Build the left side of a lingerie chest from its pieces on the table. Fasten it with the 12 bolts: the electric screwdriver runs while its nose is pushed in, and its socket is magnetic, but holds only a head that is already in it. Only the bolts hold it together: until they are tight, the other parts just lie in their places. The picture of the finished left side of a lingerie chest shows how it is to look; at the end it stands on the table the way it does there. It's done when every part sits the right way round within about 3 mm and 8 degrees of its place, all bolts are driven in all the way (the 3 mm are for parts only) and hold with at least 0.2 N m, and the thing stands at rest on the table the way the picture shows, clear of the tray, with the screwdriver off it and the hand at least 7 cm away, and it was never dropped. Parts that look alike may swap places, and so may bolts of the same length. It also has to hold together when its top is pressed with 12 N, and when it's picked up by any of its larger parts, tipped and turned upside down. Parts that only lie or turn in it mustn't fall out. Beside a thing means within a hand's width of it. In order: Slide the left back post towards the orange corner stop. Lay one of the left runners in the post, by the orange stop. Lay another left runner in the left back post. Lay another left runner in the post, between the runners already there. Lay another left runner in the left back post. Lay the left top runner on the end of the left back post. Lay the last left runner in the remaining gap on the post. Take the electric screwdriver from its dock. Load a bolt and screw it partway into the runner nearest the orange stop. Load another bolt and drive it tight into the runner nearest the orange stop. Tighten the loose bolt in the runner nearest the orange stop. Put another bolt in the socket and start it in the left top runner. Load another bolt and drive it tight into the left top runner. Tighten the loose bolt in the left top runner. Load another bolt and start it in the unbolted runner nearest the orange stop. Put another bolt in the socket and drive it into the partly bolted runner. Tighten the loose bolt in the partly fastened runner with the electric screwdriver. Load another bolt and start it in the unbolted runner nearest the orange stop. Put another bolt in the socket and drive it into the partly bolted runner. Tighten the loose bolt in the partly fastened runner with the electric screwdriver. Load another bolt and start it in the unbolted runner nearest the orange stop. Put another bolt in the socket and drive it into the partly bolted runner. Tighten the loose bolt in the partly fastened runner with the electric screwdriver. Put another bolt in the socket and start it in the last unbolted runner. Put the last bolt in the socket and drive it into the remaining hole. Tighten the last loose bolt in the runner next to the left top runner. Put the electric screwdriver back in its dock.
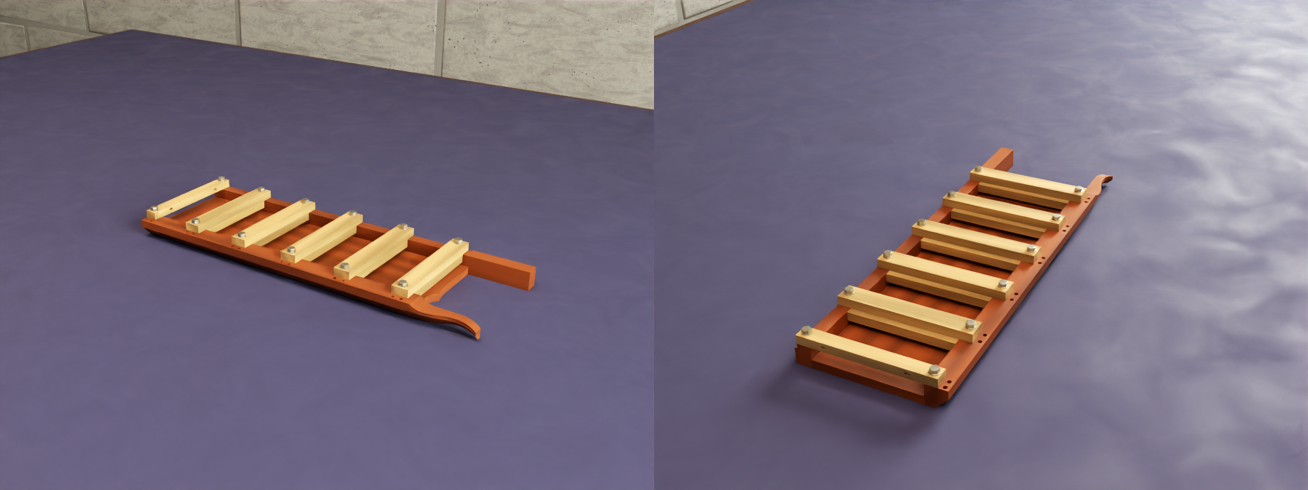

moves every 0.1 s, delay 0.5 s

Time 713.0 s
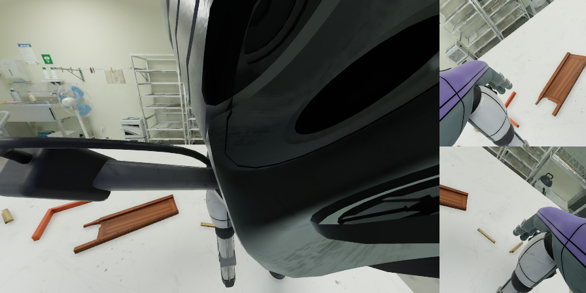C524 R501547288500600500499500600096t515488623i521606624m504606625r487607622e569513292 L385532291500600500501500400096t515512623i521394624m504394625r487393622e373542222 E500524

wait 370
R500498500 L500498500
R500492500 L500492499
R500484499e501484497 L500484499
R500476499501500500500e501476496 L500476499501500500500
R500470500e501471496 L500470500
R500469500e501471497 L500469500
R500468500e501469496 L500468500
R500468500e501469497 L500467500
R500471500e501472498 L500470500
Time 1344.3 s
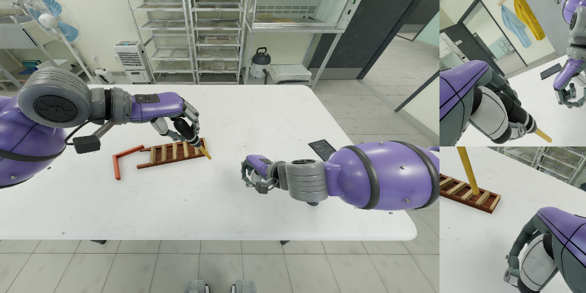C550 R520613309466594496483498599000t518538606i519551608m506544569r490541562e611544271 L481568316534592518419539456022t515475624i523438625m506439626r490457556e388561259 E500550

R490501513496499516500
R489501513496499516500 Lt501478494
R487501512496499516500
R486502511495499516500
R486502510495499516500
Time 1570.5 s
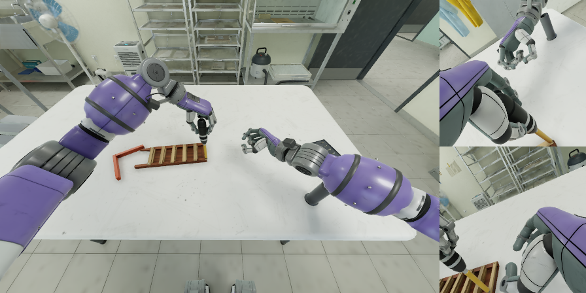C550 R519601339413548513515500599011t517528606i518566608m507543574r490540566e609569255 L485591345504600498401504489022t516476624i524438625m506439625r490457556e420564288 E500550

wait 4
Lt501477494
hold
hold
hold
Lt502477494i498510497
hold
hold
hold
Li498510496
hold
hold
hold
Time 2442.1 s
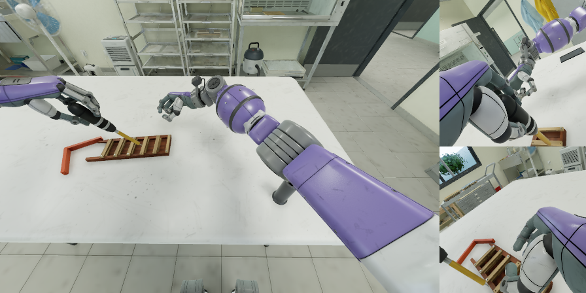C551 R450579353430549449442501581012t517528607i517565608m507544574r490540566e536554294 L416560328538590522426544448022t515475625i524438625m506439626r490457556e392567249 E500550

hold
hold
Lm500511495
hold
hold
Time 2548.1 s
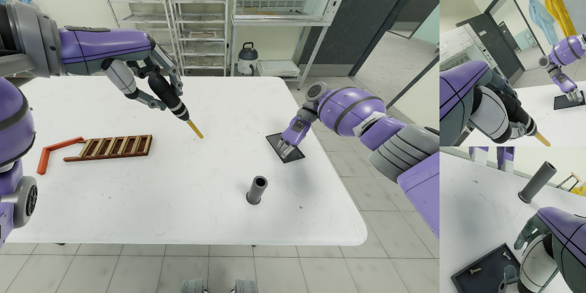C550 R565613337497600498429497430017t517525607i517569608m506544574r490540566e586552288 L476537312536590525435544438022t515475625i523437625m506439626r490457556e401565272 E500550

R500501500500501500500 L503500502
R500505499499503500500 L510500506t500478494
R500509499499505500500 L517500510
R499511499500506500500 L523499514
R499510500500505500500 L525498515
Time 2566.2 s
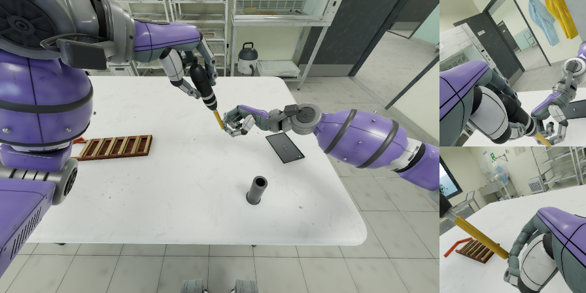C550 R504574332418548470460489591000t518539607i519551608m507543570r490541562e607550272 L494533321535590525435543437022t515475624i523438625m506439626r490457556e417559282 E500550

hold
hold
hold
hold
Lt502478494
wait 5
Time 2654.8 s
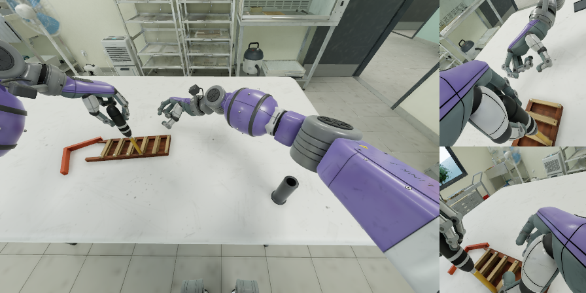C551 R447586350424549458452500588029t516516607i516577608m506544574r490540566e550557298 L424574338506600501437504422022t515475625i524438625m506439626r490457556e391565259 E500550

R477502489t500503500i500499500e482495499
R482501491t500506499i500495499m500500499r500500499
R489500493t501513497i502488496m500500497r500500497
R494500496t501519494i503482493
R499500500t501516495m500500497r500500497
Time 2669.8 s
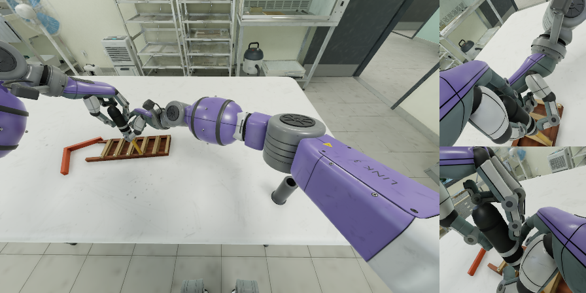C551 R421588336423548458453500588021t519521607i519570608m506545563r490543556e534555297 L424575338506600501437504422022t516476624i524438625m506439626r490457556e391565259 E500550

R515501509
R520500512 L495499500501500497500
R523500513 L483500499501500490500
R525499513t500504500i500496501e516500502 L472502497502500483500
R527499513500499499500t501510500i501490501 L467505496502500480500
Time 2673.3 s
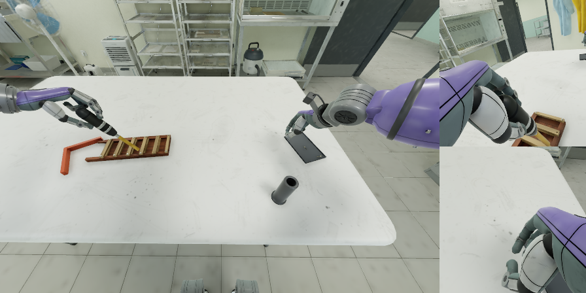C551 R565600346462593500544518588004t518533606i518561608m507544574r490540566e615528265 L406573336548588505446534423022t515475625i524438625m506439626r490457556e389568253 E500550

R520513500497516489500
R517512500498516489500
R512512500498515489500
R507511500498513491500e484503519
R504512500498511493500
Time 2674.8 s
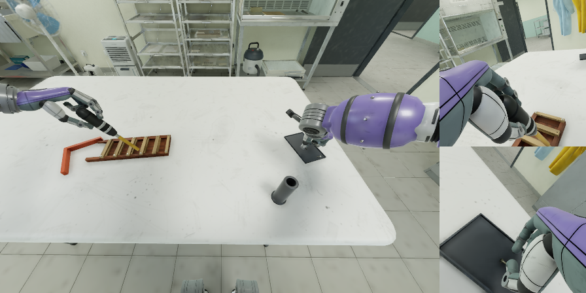C551 R590617346503600502590496543004t518533606i518561608m507544574r490540566e604534279 L406574336547588505445534423022t515475625i524438625m506439626r490457556e389568253 E500550

Lm499512494
hold
hold
hold
hold
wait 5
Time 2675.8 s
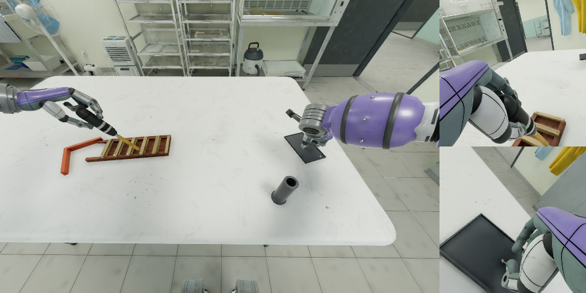C551 R590617346503600502590496543004t518533606i518561608m507544574r490540566e604534279 L406574336547588505445534423022t515475625i524438625m506439625r490457556e389568253 E500550

Lm500511495
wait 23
Li499509497
hold
hold
Li499508497
hold
hold
hold
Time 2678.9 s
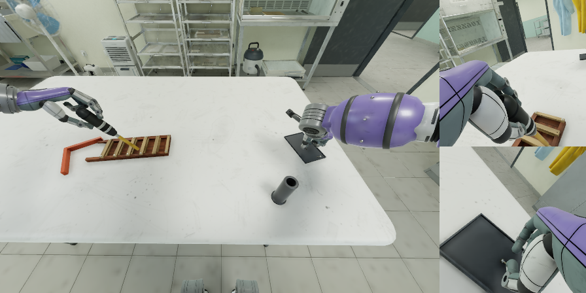C551 R590617346503600502590496543004t518533606i518561608m507544574r490540566e604534279 L406574336547588505445534423022t515475624i524438625m506439625r490457556e389568253 E500550

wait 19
Lt502478494
hold
hold
hold
hold
hold
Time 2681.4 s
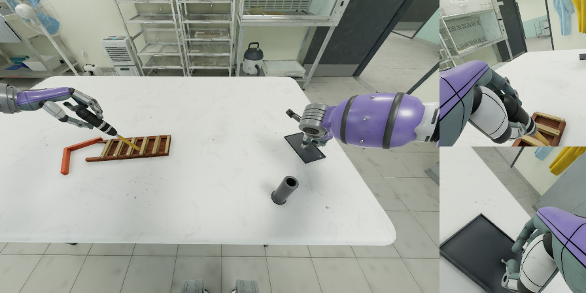C551 R590617346503600502590496543004t518533606i518561608m507544574r490540566e604534279 L406574336547588505445534423022t515475624i525438625m506439626r490457556e389568253 E500550

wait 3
Lt503478493
hold
Li498509497
R500501500 L502499499t501478493
R501505500500499500500 L512496496501501500500t501478494
R501508500500498500500 L524492492501502501500
R501510499500498500500 L534489487502504501500
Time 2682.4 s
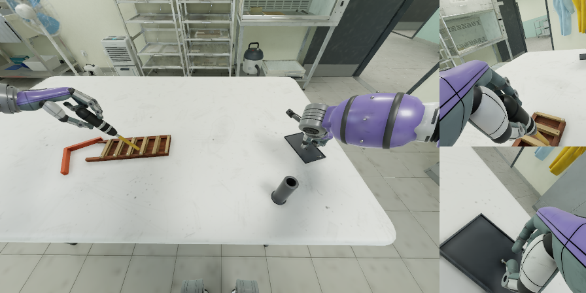C551 R590617346503600502590496543004t518533606i518561608m507544574r490540566e604534279 L406574336547588505445534423022t516475624i525437625m506439625r490457556e389568253 E500550

R501510499499498500500 L542487484504505501500
R500508499 L546486483505506501500
R500506500500499500500 L548484484505507502500t500478493
R500505500 L548482484505507502500
R500505500 L549482483505508502500
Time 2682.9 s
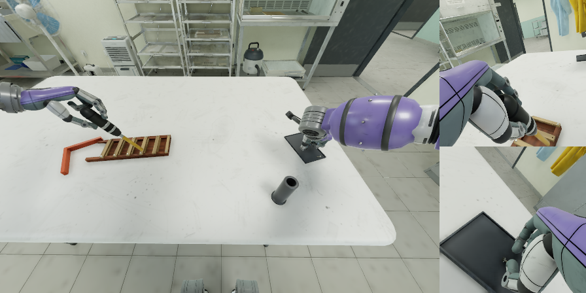C551 R590619346503600502589496545004t518533606i518561608m507544574r490540566e604535279 L415571333546588505443534426022t517475625i525437625m506439625r490457556e390570250 E500550

R500504499 L549481482505508501500
R500504499 L550480482505508501500
L549480483505508502500
L548480483506508502500
L544482484505507501500
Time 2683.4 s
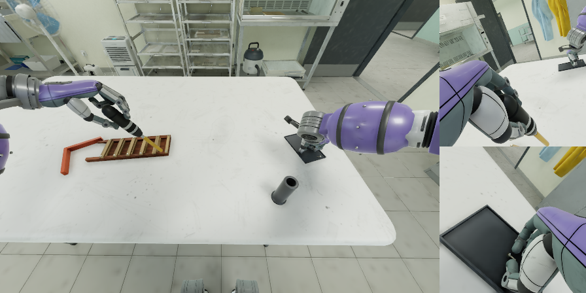C551 R590622346503600501588497547004t518533606i518561608m507544574r490540566e604537279 L437564325544590508434538435022t516475624i524437625m506439625r490457556e391573248 E500550

L543484484504506501500
Ri499501501 L536487486503505501500
L531488487503504500500e513499519
Rt500499502 L523491491502502500500
L517494494501501500500t501478494
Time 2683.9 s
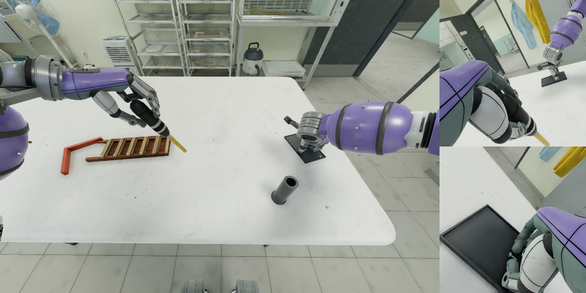C551 R590623346503600502588496547004t517533606i518561607m507544574r490540566e604537280 L464554316541591511424541450022t516475624i524437625m506439626r490457556e395572258 E500550

L509497497
hold
Rt501498502
hold
hold
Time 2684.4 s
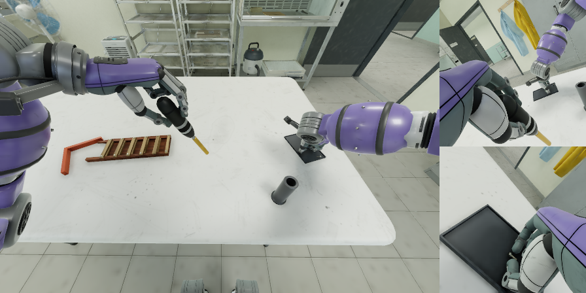C551 R590623346503600502588496547004t517533606i518561607m507544574r490540566e604537280 L478549310540591512420541456022t516475624i524437625m506439626r490457556e400571266 E500550

hold
hold
Ri500502501
Rt501497502
Rt501501501i500498501
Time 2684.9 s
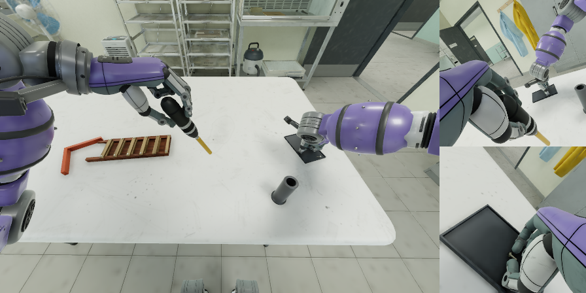C551 R590623346503600502588497547004t517533606i518561608m507544574r490540566e604537280 L480549309540591512420541456022t516475624i524438625m506439626r490457556e401571267 E500550

Rt500504501i500496501
R501503500i500495500
Rt500503500i501495500
Ri501495500
R500503499t500501500i500496500
Rt500501500i500496500
Rt500502501
Rt500503501
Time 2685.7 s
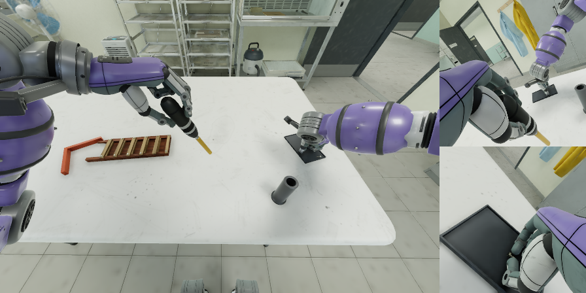C551 R590623346503600502588496547000t517537606i518557608m507544574r490540566e604537280 L480549310540591512420541456022t516475624i524438625m506439626r490457556e400571267 E500550

R500501499t500500499i500499500
R501500499t501502498i501497498m500500498r500500498
R501497499t501503497i501495497m500500497r500500497
R500493499m500500497
R500490500t500504498m500500497r500500497e501492499
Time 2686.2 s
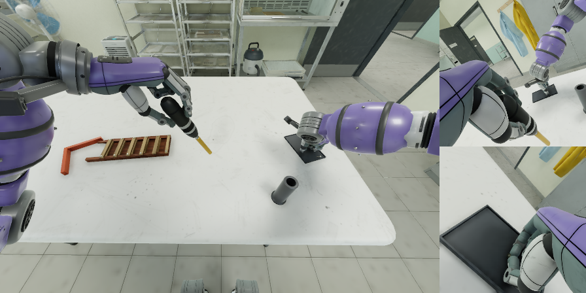C551 R590623346503600502588496547000t517538606i519552607m507544574r490540566e604537280 L480549309540591512420541456022t516475624i524438625m506439626r490457556e400571267 E500550

R500491500m500500497r500500497
R499494501m500500497
Rm500500497r500500497
Rm500500497
Rm500500497r500501497
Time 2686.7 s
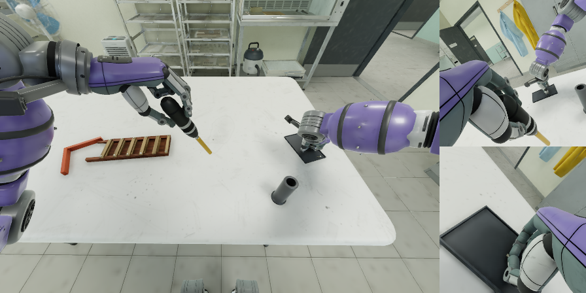C551 R590621345503600501588497547000t518539605i519552607m507544572r490540563e604535279 L480549309540591512420541456022t516475624i524438625m506439626r490457556e400571267 E500550

Rm500500497
Rt500503499i501497498m500500497r500501498
Ri501497499m500501498r500501499
Rt500502500i500498499m500501500
Rt500501500m500500501r500500501
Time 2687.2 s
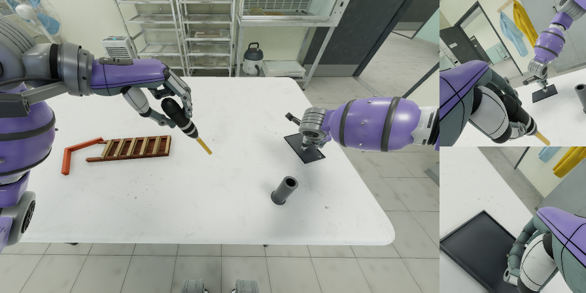C551 R590619346503600501588497547000t518539605i519552607m507544567r490541559e604535279 L480549310540591512420541456022t516475624i524438625m506439626r490457556e400571267 E500550

Rm500500503r500500502
Ri500499499r500499503
Rm499500503
Rr500499502
Rm500499502r500500502
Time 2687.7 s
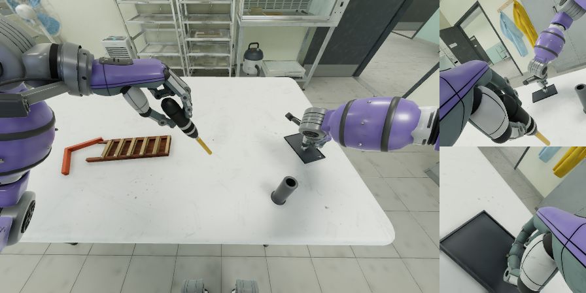C551 R590619346503600501588497547000t518539606i519552608m507545564r490542557e604535279 L480549310540591512420541456022t516475624i524438625m506439626r490457556e400571267 E500550

hold
Rm500500502
hold
hold
hold
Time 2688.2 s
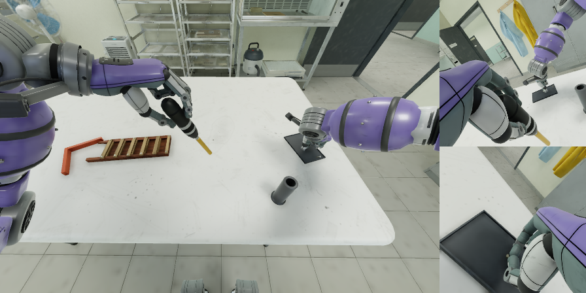C551 R590619346503600501588497547000t518539606i519552608m506544568r490541560e604535279 L480549310540591512420541456022t516475624i524438625m506439626r490457556e400571267 E500550

Rr500500501
hold
hold
Ri500498499
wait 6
Lt500478493
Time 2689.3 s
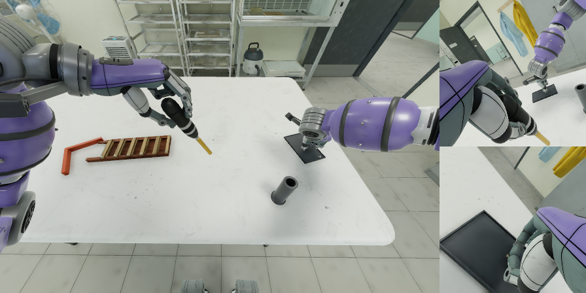C551 R590619346503600501588497547000t518539606i519552608m506544569r490541562e604535279 L480549310540591512420541456022t516475624i524438625m506439626r490457556e400571267 E500550

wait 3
L501498501i498509497
L507495507t502478494
L515490515
L522485523501501500500
L526483527
L525484526
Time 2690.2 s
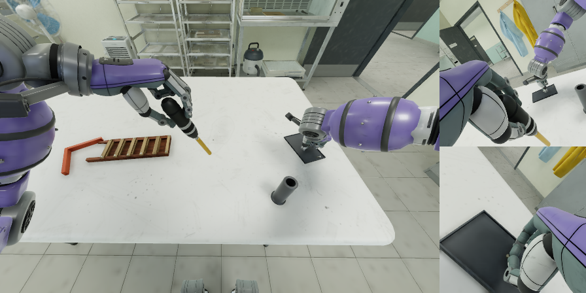C551 R590619346503600501588497547000t518539606i519552608m506544569r490541562e604535279 L480549310540591512420541456022t515475624i524438625m506439626r490457556e400571267 E500550

L521487522
L516490517
L512493512
L507496507
L503498502
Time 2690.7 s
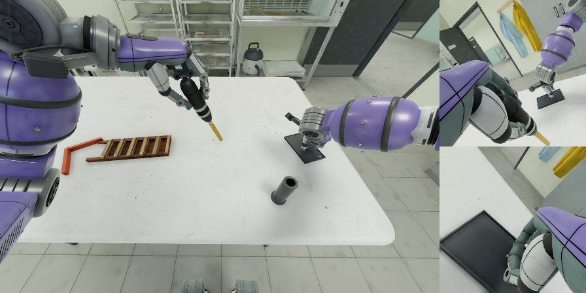C551 R590619346503600501588497547000t518539606i519552608m506544569r490541562e604535279 L490543321540591512420541457022t515475624i524438625m506439626r490457556e411566281 E500550

L500500500500499499500
hold
Rt499500500
hold
hold
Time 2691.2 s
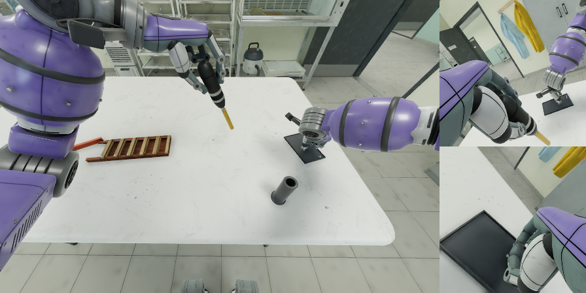C551 R590619346503600501588497547000t518539606i519552608m506544569r490541562e604535279 L496540326540591512420542457022t515475624i524438625m506439626r490457556e416563286 E500550

hold
Rt500501500
L500499500
hold
hold
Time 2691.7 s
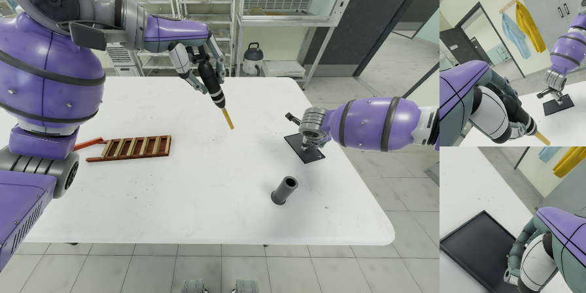C551 R590619346503600501588497547000t517539606i519552608m506544569r490541562e604535279 L496540326541590512421542456022t515475624i524438625m506439626r490457556e416563285 E500550

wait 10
R500497500500499501500
R500492499501498502500
R498487499501496504500
R497485499502493506500
R495484499503490509500
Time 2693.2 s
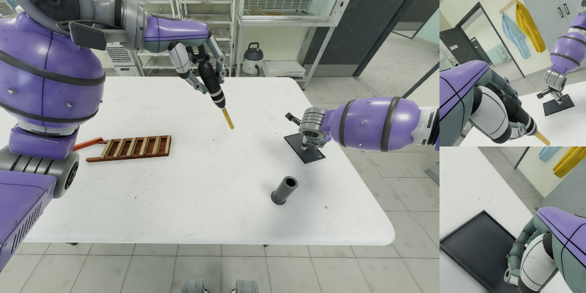C551 R590619346503600501588497547000t517539606i519552608m506544569r490541562e604535279 L496540326541590512421542456022t515475624i524438625m506439626r490457556e416563286 E500550

R492484498503488511500
R489484498503488511500
R487485498503488512500
R485487498503488512500
R483488498502488512500t501500500
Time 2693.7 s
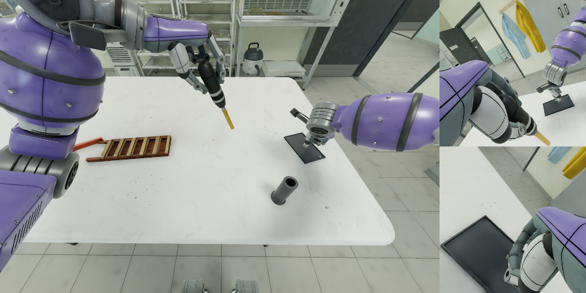C551 R589613346494600504583503555000t517539606i519552608m506544569r490541562e610532273 L496540326541590512421542456022t515475624i524438625m506439626r490457556e416563285 E500550

R480488498502488512500
R479487498503489513500
R478489497503489513500t500501500
R477490495503489513500e505498491 Lt502478493
R475490495503489513500
